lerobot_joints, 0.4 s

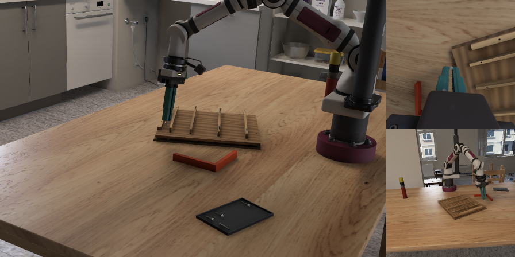R joints -24 54 69 -4 63 -2, 466 257 79, -1 19 -98, 3 -98 -19, 6. Camera -309 1556 567, 44 -84 -32, -87 -49 6
{"j1.pos": -24.2, "j2.pos": 53.8, "j3.pos": 68.7, "j4.pos": -4.2, "j5.pos": 62.8, "j6.pos": -1.7, "grip.pos": 8}

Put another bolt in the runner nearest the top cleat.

{"j1.pos": -15.2, "j2.pos": 48.2, "j3.pos": 80.3, "j4.pos": -1.3, "j5.pos": 44.3, "j6.pos": -13.7, "grip.pos": 4}
